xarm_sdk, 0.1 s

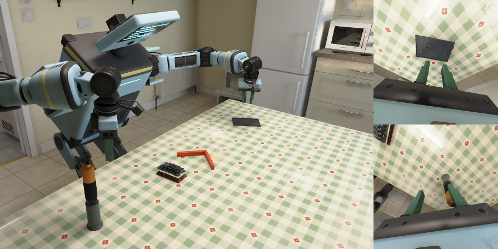R 491 -372 995, -6 0 -100, 76 -65 -4, 60. L 503 537 897, -12 21 -97, -87 -50 0, 30. Base. Camera 1109 -866 1429, -52 74 -41, 81 59 3
right.set_servo_cartesian([490.5, -371.6, 995.0, -177.6, 2.3, 49.7])
right.set_gripper_position(461)
left.set_servo_cartesian([503.4, 537.0, 896.6, -179.9, 14.1, -60.1])
left.set_gripper_position(231)
base.move(0.0, 0.0, 0.0)

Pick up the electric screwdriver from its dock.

right.set_servo_cartesian([488.0, -390.9, 1005.0, -178.9, 1.7, 40.7])
left.set_servo_cartesian([503.7, 536.4, 896.5, -179.9, 14.1, -60.1])
base.move(0.0, -0.2, 0.0)
